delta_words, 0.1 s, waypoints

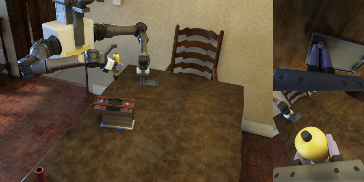R -76 639 1335, 68 47 57, 64 0 -76, 35. L 85 1029 1902, 0 100 0, 100 0 1, 5. Base. Camera 1046, 2 51 86, 100 -4 0

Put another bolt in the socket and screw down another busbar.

R up 1 close 15 L left 4 up 31 near 13 tipaway 0 close 4 B500500500
